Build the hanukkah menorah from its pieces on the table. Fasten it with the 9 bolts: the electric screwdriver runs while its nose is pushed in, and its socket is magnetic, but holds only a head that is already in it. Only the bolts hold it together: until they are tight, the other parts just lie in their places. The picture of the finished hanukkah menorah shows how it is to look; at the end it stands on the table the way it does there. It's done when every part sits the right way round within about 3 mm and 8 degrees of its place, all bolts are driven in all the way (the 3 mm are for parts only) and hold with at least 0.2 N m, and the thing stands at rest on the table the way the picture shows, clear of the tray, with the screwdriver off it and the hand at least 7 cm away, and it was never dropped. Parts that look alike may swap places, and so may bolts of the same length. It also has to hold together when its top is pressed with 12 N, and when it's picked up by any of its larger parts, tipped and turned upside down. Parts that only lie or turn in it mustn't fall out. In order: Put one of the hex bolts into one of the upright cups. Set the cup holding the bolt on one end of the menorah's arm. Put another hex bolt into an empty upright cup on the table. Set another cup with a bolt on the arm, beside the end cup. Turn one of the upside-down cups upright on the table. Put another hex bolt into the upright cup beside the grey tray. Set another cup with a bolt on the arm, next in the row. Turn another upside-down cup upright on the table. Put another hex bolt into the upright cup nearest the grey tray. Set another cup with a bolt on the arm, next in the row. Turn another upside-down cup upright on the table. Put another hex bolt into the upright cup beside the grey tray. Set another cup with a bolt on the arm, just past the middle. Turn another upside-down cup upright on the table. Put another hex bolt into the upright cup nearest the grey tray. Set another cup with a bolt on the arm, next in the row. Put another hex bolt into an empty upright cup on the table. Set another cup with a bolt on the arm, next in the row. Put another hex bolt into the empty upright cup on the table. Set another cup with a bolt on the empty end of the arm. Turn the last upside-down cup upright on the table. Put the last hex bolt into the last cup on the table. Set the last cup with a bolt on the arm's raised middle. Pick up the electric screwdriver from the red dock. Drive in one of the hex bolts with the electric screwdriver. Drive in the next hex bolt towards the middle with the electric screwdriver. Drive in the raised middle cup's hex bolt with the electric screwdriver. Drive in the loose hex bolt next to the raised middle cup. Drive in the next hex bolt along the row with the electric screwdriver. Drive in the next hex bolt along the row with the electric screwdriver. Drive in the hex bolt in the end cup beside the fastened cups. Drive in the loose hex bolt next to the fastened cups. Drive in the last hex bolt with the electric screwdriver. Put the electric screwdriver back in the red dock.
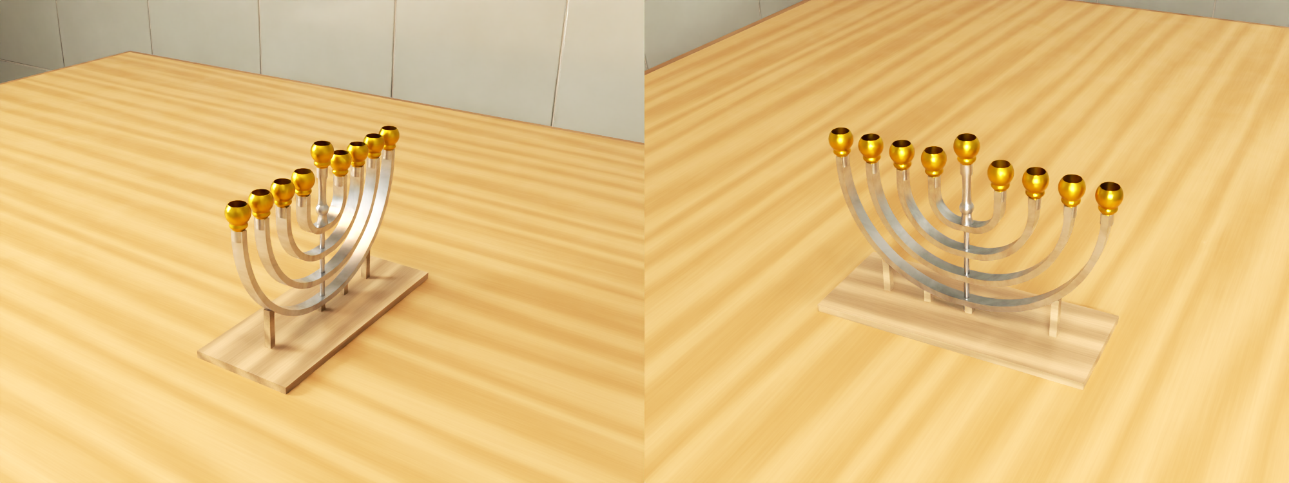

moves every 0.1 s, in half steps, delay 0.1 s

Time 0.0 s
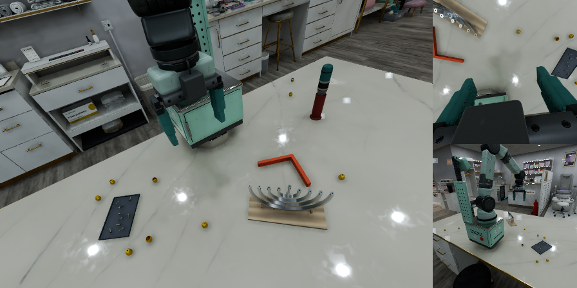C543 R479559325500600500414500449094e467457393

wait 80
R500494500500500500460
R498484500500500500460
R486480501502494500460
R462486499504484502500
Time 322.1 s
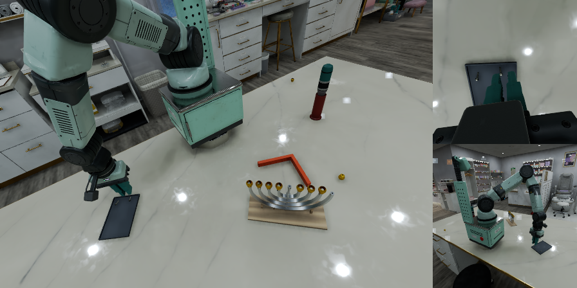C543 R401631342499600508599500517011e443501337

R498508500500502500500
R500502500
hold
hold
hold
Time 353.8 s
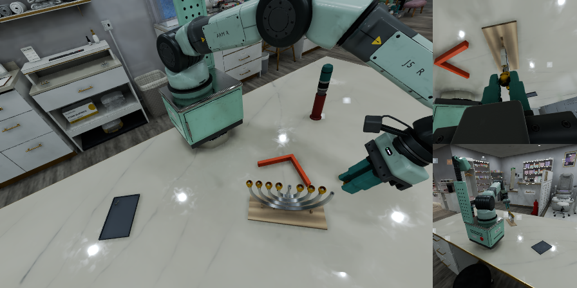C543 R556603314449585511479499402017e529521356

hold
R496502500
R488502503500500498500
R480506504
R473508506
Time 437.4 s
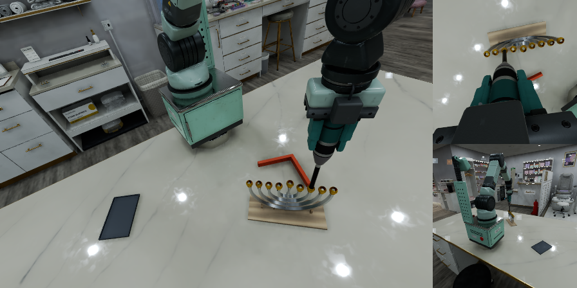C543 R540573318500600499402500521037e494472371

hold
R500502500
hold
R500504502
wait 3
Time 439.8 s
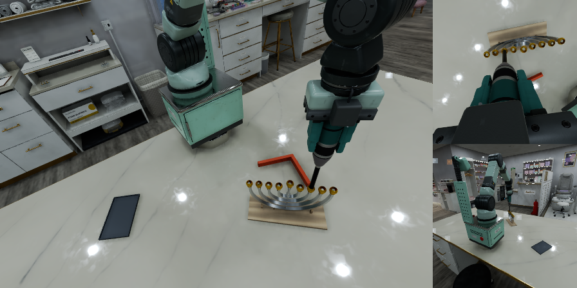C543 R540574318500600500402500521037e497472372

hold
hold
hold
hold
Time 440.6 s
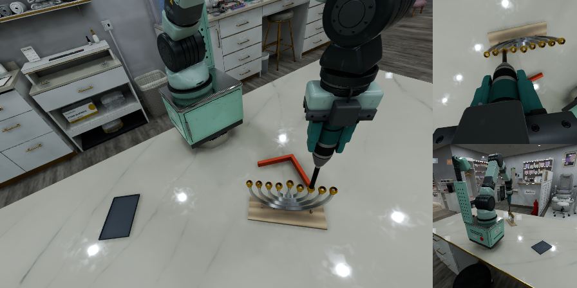C543 R540574318500600499402501521037e497472372

hold
hold
Re510504501
hold
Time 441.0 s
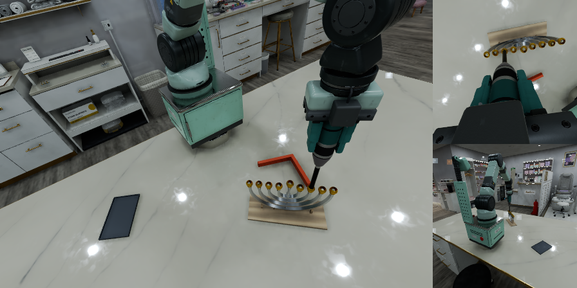C543 R540574318500600499402501521037e497472372

hold
hold
R498502500
R498498500
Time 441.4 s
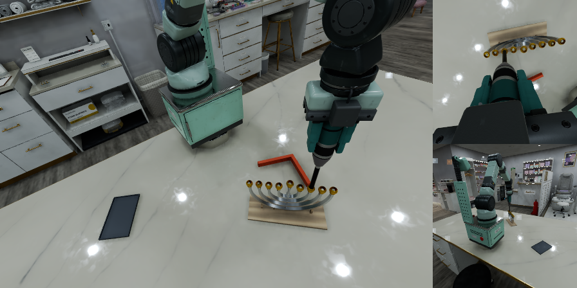C543 R540574318500600499402501521037e498472373

R500494500
R500494500
R500494498
R500494498
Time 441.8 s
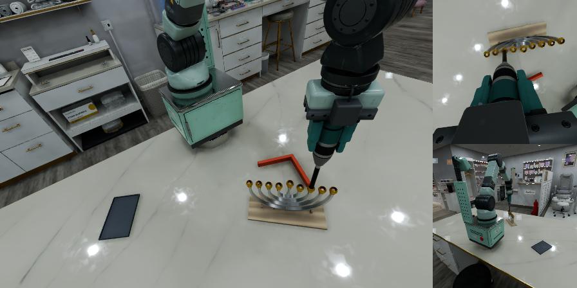C543 R540574318500600500402500521037e498472373

hold
R502494500
R502496502
hold
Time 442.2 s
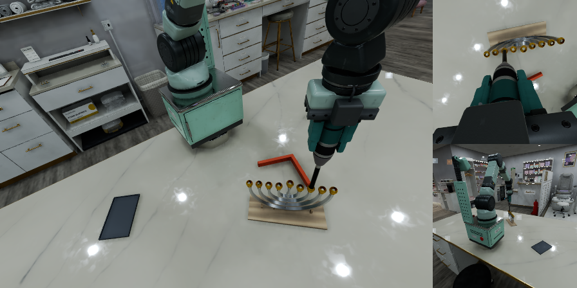C543 R540574317500600500402500521037e498472373

R498498502
hold
R498498500
R498498498
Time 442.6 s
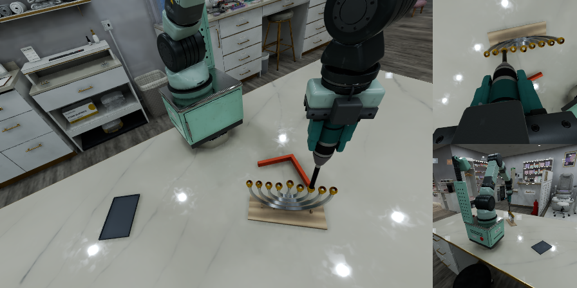C543 R540574318500600500402500521037e498472373

hold
hold
R500498500
R500500502
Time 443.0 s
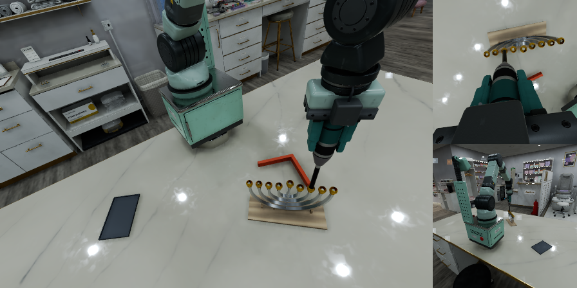C543 R540574317500600500402500521037e498472373

hold
R500502502
R498502500
hold
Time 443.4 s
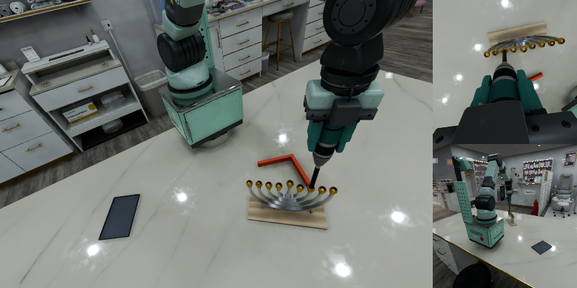C543 R540574318500600500402500521037e498472373

R498504502
R500506502
hold
R500506500
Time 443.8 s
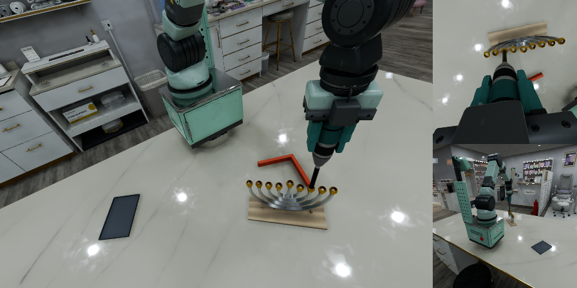C543 R540574318501600500402501521037e498472373

hold
hold
hold
R498506502
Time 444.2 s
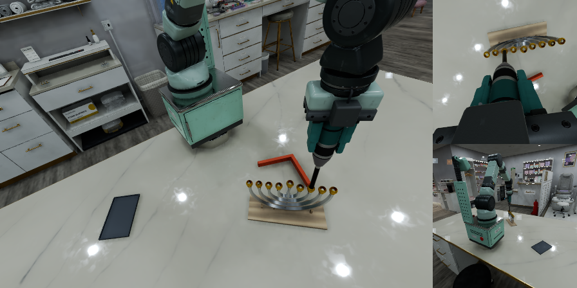C543 R540574318500600500402500521037e498472373

hold
hold
hold
hold
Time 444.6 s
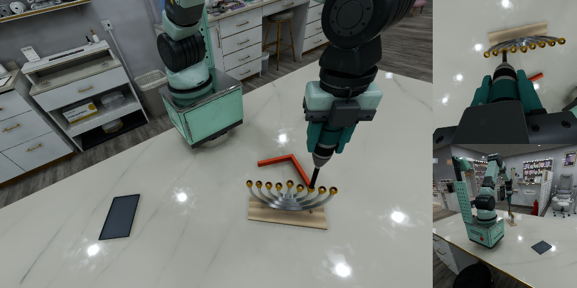C543 R540575318501600500402501521037e498472373

hold
hold
hold
hold
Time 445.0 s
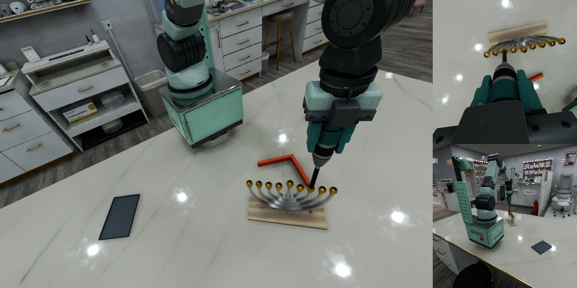C543 R540575318501600500402501521037e498472373

hold
Re514504505
hold
R500508502
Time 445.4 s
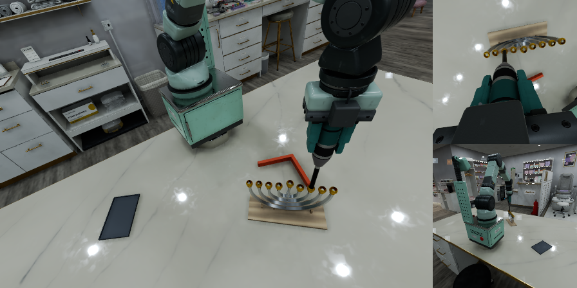C543 R540575318501600500402501521037e498472373

R502512500
hold
R500510502
hold
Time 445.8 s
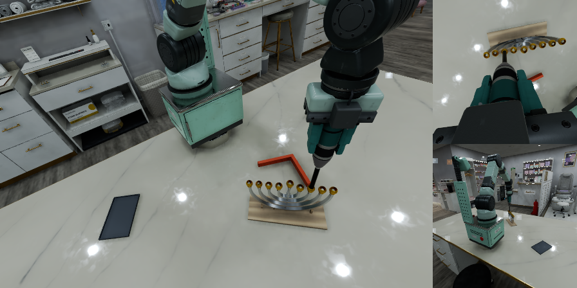C543 R540575318500600500402500521037e500473374

hold
hold
hold
hold
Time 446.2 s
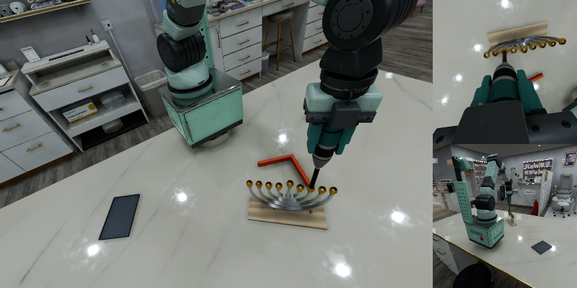C543 R540575318500600499402500521037e500473374

hold
hold
hold
hold
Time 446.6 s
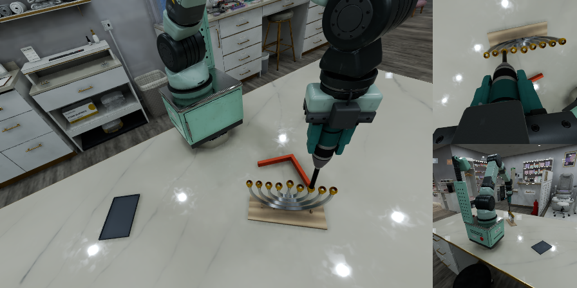C543 R540576318500600499402500521037e500473374

hold
hold
hold
R500504500
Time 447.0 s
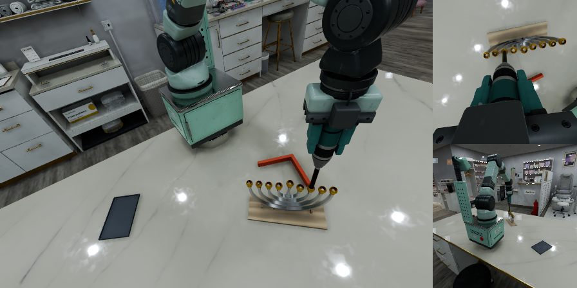C543 R540576318500600499402500521037e500473374

R500500500
hold
R500506502
R500510502
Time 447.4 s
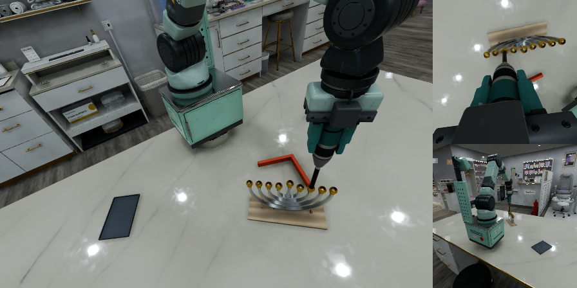C543 R540575318500600500402500521037e500473374

hold
hold
hold
hold
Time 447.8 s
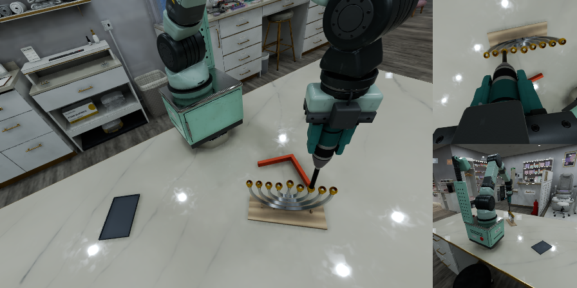C543 R540575318500600500402500521037e500473374

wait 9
R500502500502496500500
R500494500502492500500
R500480500500488500500
R498472500500488500500
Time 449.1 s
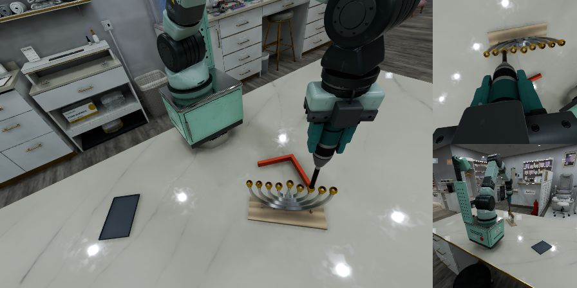C543 R540575318500600500402500517037e499473374

R494464500500494500500
R488476503500504500500
R473486506500512500500
R469498508500514500500
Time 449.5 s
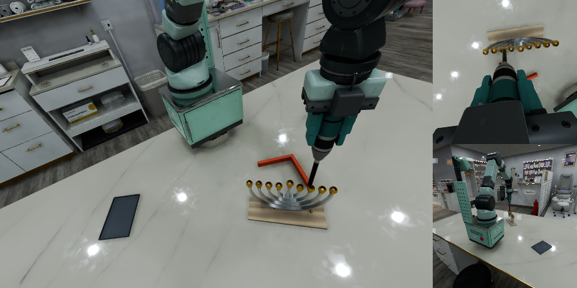C543 R538569318500600500401500516037e497470375

R478506504
R492510501500504500500
hold
R500500500
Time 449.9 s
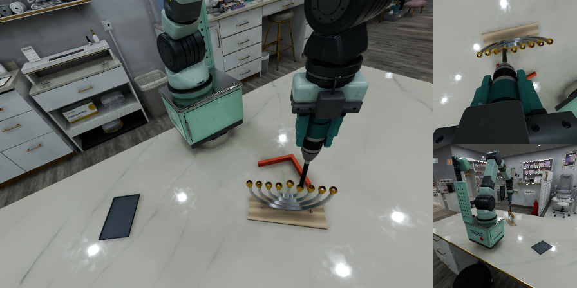C543 R534571319500600500402500522037e495469377

hold
hold
hold
hold
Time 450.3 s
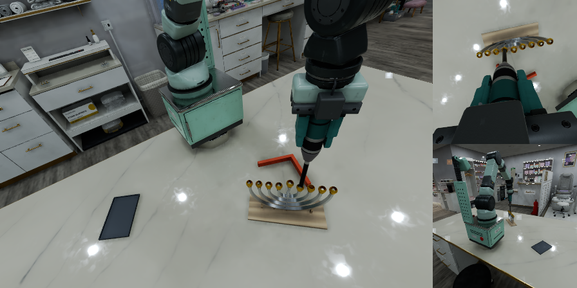C543 R534571319500600500402500522037e495469376

hold
hold
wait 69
R498498502
hold
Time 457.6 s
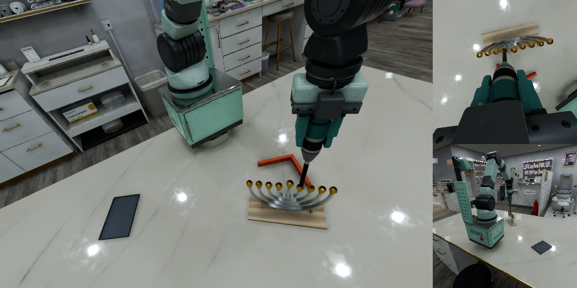C543 R534571319500600500402500522037e495469376

R498500500
R500502500
R500504500
R500502500
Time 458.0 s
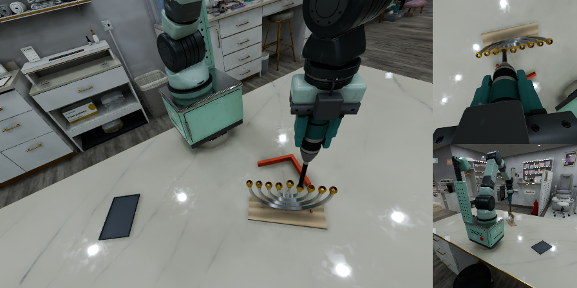C543 R534572319500600500402500522037e495469376

R500500500
hold
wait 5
R502498498
R502500498
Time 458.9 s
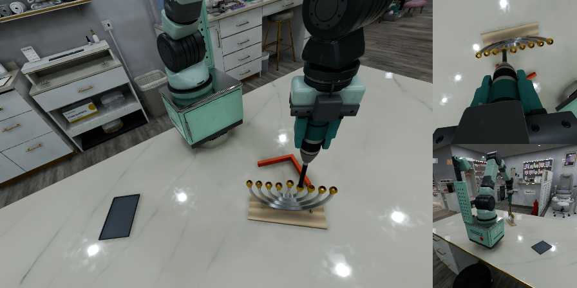C543 R534572319500600500402500522037e495469376

R502502498
R500502500
R500502500
R500502500
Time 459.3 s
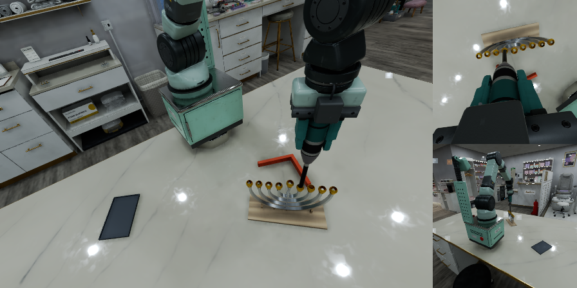C543 R534573319500600500402500522037e496470376

R500502500
hold
R500502502
hold
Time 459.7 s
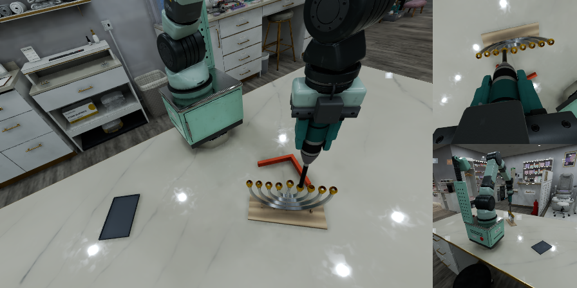C543 R534573319500600500402500522037e496470376

R500504502
hold
R500504500
R500506500
